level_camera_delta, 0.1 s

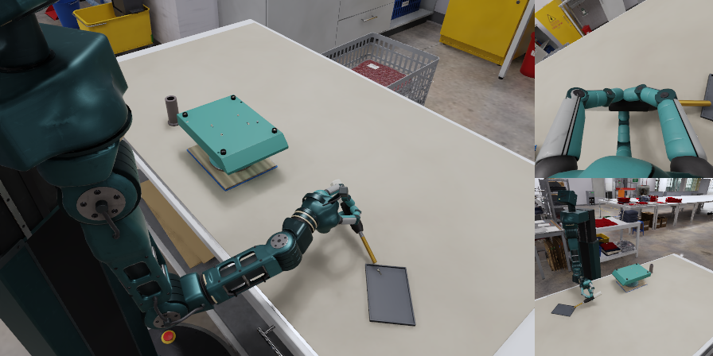R 213 727 702, 77 39 50, 7 74 -67, 16, tips 0 -9 144, 6 4 144, -29 17 153. Base. Camera 813, 0 67 74, 100 -1 0

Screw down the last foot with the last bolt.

R504500501501505499485t500505497i487493490m539478476 B500500500
